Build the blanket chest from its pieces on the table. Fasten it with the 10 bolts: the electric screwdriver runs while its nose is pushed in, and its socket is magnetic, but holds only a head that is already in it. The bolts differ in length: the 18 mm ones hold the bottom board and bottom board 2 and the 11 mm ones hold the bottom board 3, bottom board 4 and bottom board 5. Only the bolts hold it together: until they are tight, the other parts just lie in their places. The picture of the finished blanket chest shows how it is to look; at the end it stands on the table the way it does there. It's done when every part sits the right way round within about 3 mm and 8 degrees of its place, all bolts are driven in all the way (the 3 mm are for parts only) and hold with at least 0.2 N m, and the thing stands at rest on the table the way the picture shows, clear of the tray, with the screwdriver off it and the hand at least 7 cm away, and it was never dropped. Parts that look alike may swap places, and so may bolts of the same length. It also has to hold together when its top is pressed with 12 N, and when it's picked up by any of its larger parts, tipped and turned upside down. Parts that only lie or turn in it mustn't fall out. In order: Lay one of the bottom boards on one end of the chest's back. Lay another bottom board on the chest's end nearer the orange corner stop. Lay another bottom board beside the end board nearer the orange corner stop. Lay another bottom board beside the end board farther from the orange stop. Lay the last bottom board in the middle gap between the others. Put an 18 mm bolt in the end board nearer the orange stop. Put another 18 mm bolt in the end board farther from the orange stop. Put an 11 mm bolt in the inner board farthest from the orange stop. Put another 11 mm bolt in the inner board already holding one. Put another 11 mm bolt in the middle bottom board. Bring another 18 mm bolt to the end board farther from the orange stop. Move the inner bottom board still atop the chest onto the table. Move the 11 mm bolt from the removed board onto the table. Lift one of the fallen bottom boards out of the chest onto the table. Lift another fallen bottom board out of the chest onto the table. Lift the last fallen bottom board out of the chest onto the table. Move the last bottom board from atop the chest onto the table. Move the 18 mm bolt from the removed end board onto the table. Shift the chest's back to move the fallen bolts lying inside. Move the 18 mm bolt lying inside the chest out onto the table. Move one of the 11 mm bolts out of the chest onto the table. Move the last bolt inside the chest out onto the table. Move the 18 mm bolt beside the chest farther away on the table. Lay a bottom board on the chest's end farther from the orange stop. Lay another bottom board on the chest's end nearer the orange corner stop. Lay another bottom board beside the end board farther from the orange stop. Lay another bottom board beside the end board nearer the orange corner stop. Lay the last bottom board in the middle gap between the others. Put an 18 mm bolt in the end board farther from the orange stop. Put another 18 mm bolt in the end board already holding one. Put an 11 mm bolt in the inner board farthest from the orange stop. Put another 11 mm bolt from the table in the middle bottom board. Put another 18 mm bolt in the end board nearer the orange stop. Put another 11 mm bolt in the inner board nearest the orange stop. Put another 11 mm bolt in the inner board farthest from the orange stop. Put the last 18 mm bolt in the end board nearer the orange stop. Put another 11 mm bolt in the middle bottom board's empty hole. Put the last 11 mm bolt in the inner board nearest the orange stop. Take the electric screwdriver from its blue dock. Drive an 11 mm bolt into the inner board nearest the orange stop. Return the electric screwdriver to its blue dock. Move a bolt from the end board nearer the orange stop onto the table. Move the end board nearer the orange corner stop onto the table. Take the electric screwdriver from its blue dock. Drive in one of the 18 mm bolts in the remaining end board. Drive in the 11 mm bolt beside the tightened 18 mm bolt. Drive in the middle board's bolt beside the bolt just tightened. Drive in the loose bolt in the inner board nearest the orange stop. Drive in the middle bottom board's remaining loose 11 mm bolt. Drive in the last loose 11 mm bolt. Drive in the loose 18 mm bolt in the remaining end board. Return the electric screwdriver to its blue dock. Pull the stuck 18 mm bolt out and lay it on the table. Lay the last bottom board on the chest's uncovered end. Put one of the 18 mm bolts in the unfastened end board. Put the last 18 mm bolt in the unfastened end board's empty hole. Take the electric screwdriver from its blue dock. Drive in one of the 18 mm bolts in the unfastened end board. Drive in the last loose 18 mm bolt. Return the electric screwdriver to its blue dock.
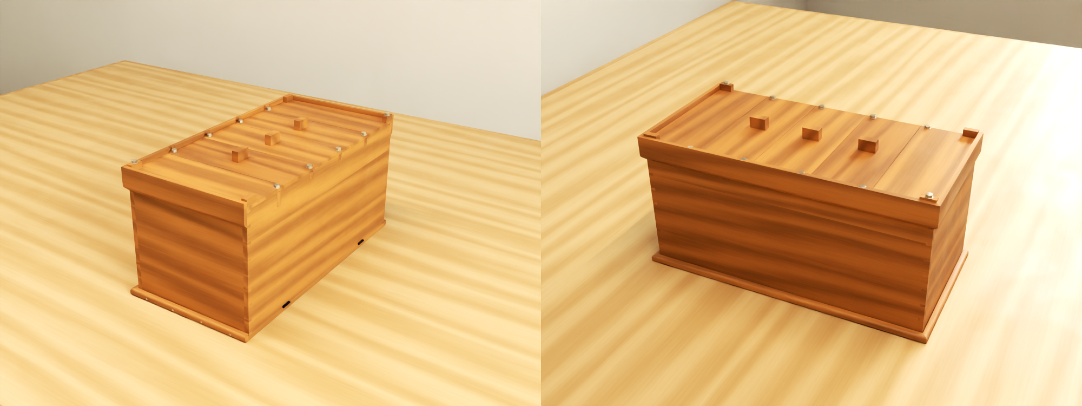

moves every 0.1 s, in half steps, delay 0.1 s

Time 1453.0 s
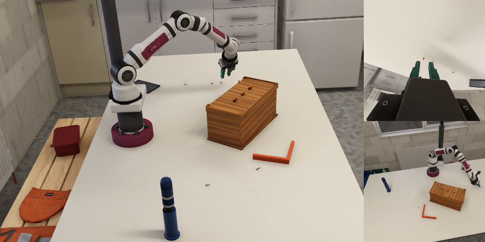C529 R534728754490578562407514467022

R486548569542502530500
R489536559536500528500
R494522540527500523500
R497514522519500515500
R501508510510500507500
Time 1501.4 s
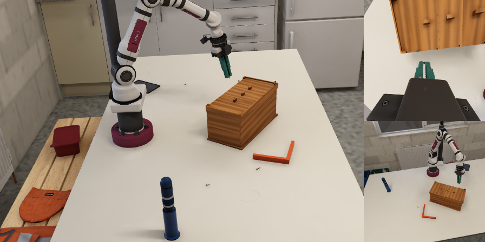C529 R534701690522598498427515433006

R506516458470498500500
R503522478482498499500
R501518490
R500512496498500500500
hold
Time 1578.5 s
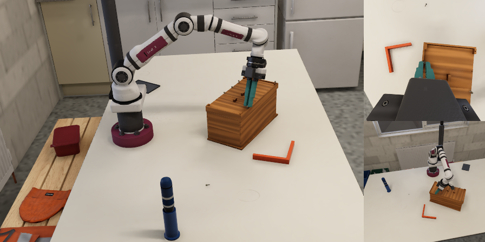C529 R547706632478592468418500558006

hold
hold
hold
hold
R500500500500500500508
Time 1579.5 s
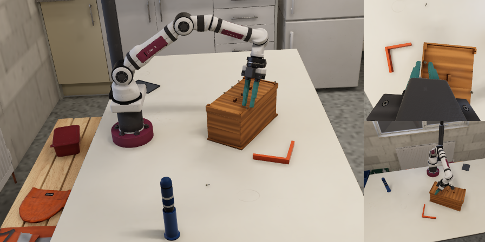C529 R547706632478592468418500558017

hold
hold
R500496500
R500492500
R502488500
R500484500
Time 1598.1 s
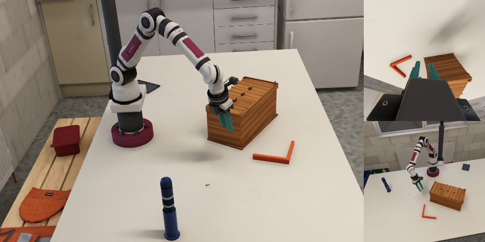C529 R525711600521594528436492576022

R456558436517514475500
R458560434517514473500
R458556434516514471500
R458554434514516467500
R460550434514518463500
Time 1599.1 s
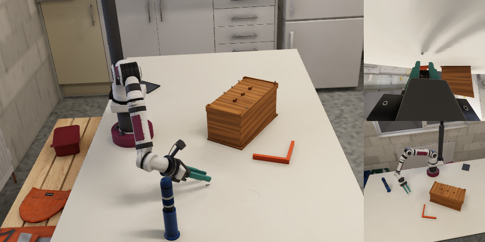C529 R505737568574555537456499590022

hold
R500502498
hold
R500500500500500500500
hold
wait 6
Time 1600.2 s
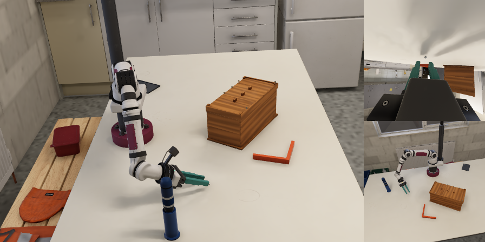C529 R503738565579550535459500591022

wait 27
R500502502500500500488
R502502502
R504504502500498500500
R506508502
R506512504500498500500
R504514504500498500500
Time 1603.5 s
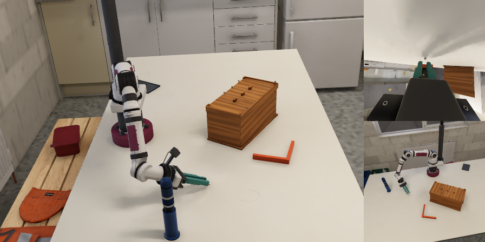C529 R504740566579550536458500591010

R504512504
R504510504
R502508502
R500506502
hold
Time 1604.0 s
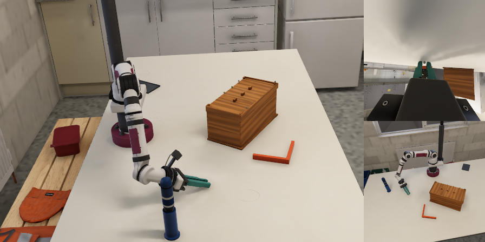C529 R505742567578550537457500590010

hold
R500502500500500500490
hold
hold
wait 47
R500496502
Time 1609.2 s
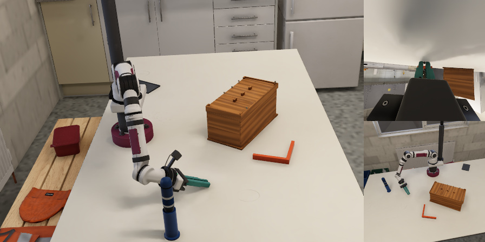C529 R505742567579549537457500590006

R500486504498498502500
R501470512490492507500
R501458524484484509500
R504448544477474513500
R507444560469466516500
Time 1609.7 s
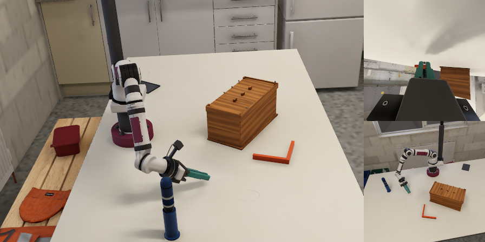C529 R505736570573557538451506587006

R510440574465462518500
R510436582465460518500
R511432586467462516500
R511430588467462514500
R511434592469462514500
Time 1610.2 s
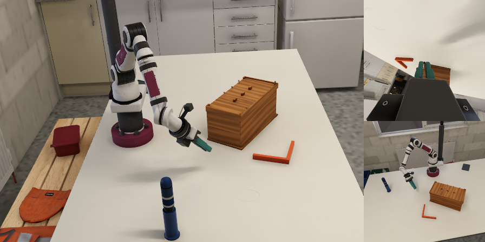C529 R508720590551578535425521563006

R511442594469462514500
R509448594471462512500
R509454592470462510500
R513454591468460510500
R519452593466460510500
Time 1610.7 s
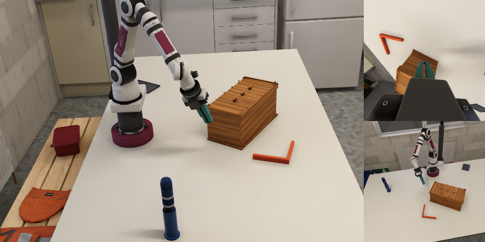C529 R510706614532592523407526528006

R519454597466458510500
R518460601466456510500
R517470599464456510500
R519480593464454508500
R517494583464454508500
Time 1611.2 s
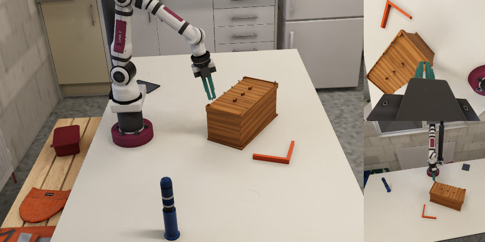C529 R515696639519598500403519483006

R516506573464454508500
R513520559466460506500
R510532545472466504500
R506536530480474503500
R503534516488484503500
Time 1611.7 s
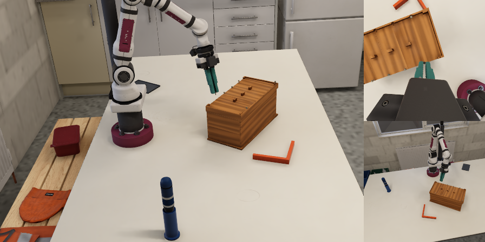C529 R518701654517596477415503447006

R502526508
R500516504498498500500
R500508502
hold
hold
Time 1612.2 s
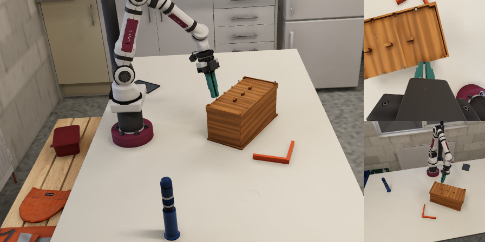C529 R518706656518595473418500443006

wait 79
R500502500
R500504500
R500506500
R500508500
R500506500
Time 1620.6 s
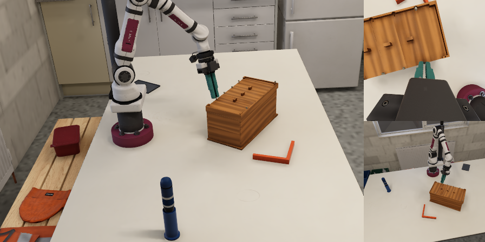C529 R518707656518595473418500443006

R500504500
R500504500
hold
hold
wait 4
R500500500500500500508
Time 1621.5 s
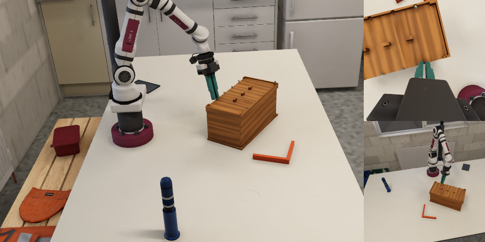C529 R518708656518595473418500443006

hold
R500500500500500500514
R500500500500500500506
R500498500
R500492498
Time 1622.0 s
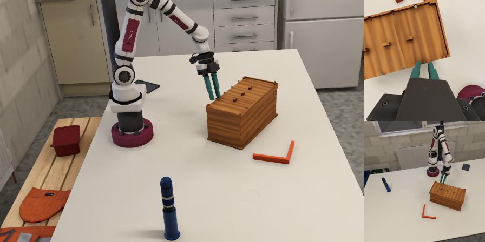C529 R518708656518595473418500443015

R500486498
R500482500
R500480500
R500482500
R500488498
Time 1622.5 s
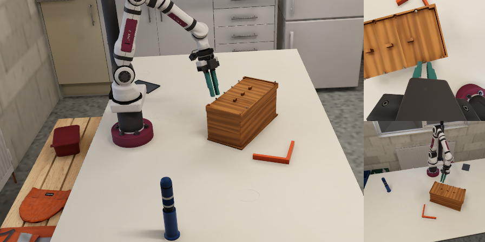C529 R518703656518595474418500443012

R500494498
hold
hold
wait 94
R500500502500500500510
R498498506502496502500
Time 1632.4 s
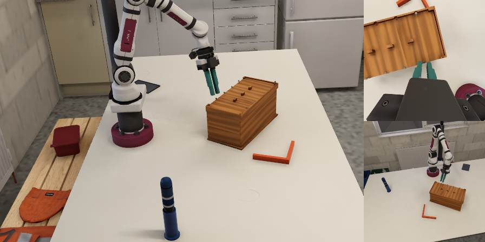C529 R518702655518595474418500443012

R499496514502490504500
R498498534504480506500
R495500556507468510500
R490500577507460514500
R487502591509454516500
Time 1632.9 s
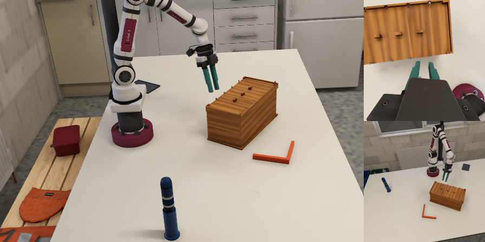C529 R517702664517596480429497430022

R481508599509454516500
R478512603509458516500
R472518604507462516500
R467522602507464514500
R464524604507464514500
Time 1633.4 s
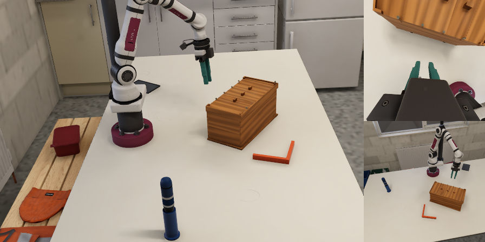C529 R511705690509599489460493409022

R462526604505466514500
R453526601505468512500
R447524597505470512500
R443524595505470512500
R441526591505470514500
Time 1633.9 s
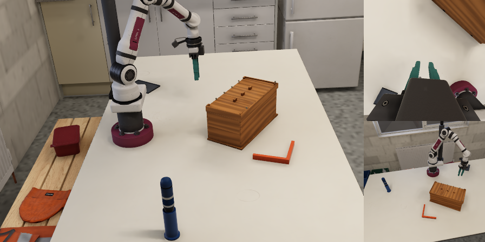C529 R499711715501600492488492401022

R441526587503470512500
R438524583503472512500
R434522582503472512500
R430522582503472512500
R428526578503470512500
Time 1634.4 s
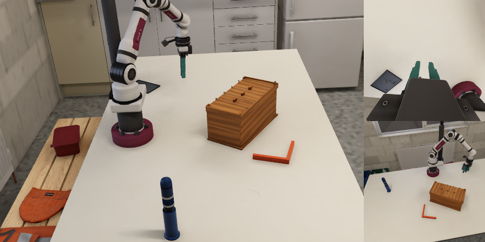C529 R481717739493599491518493402022

R424532574501470514500
R424534568501470514500
R423532564501470512500
R421534560501468512500
R417536559499468514500
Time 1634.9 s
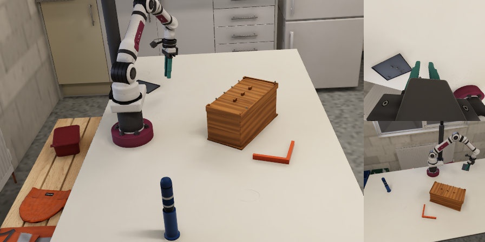C529 R464725755486598487542494409022

R415538555497464514500
R415540549497462514500
R420540538497462516500
R430538530497466514500
R447530521499472512500
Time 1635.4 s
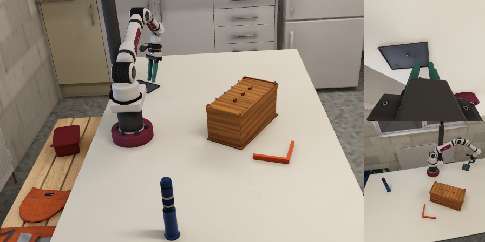C529 R443735766480595477569497428022

R465522514498480508500
R482512507500490506500
R492506502500496502500
hold
hold
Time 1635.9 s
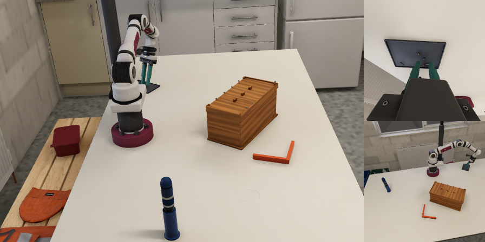C529 R436739769479594473578500437022

hold
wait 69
R500500500500500500488
R500502500
R500508500500498500500
R498514500500496500500
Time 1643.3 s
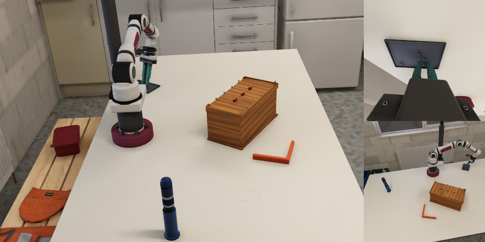C529 R436739769479594473578500437010

R498516500
R498514500502498500500
R500512500502498500500
R502508500
R502506500
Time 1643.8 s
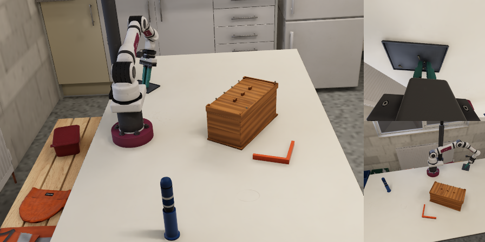C529 R436742769479594473579500439010

hold
hold
R500500500500500500490
hold
hold
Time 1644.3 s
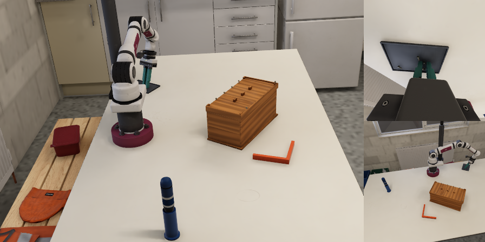C529 R436743769479594473580500439007

hold
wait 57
R500496500
R500492500500502500500
R500488500500510500500
R500486500500520498500
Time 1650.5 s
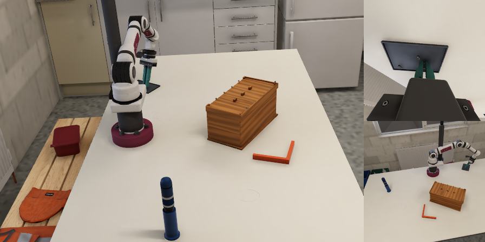C529 R436742769479594473579500438006

R502488502502532498500
R504492500502542498500
R504496500500548500500
R504500500500552500500
R504502502500552500500
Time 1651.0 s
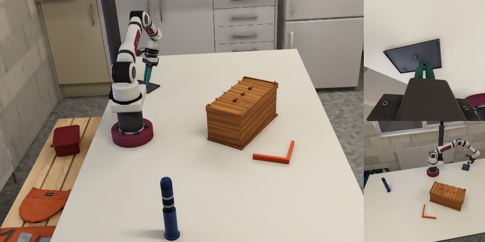C529 R437740769473595483553500415006

R504502502500550502500
R504504502500542502500
R502506502500534502500
R500510500500522502500
R502512500
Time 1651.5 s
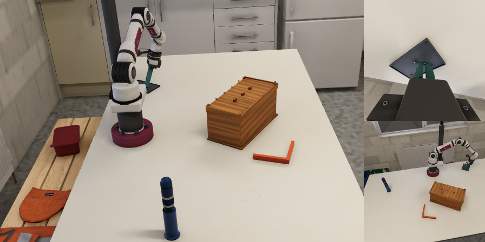C529 R437741770467594494518500402006

R502510500500504500500
R502506500
hold
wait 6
R500500500500500500509
hold
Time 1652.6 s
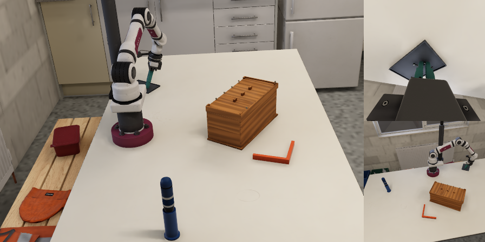C529 R438743769466594495515500401006

R500500500500500500514
R500500500500500500507
hold
hold
hold
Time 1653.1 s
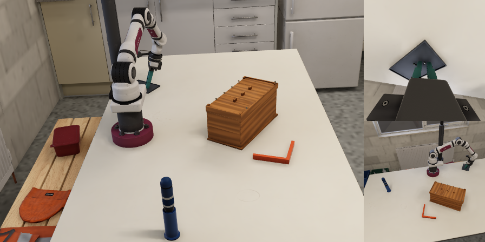C529 R438743769466594495515500401013

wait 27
R500496500
R500490500498500506509
R500482500497500516500
R502476500495500526500
R504472500492500538500
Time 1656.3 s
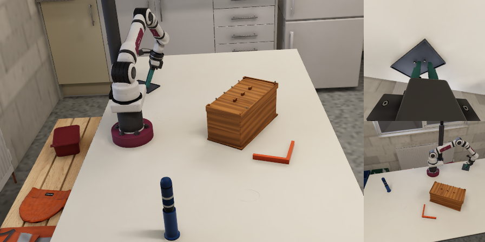C529 R438740769460591494515500401022

R506472500491500549500
R508478502491500555500
R510490503493500556500
R508504502495500550500
R506514500496502542500
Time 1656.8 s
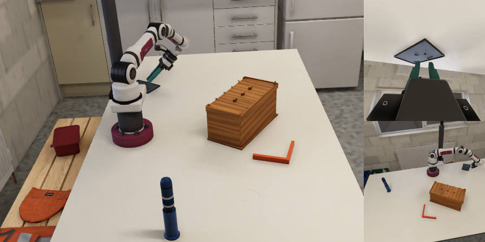C529 R440735770425565488515499401022

R504516500498502528500
R502514500499502516500
R500508500498500508500
R500504500
hold
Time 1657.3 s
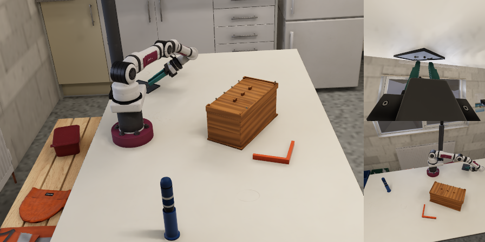C529 R441737770414550487515500401022

hold
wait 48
R500500500500500500488
R500502500500502500500
R498504500
R494506500500504500500
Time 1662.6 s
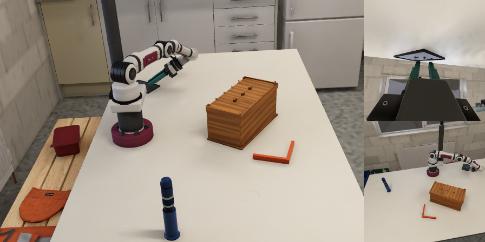C529 R441738770414550488514500401022

R492510498500506500500
R492512498500506500500
R494510498500506500500
R496512498
R498510500
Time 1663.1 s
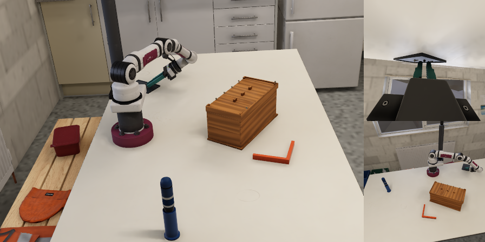C529 R439740769413549492509500400010

R500508500
hold
R500504500
R500502500500500500490
hold
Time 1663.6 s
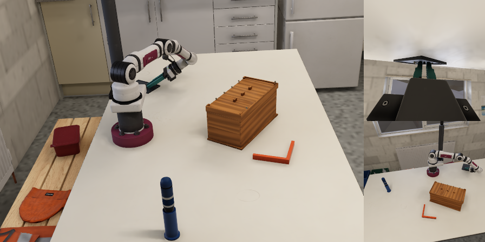C529 R439742770413549492509500400010

hold
hold
hold
hold
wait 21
R500502500500500498514
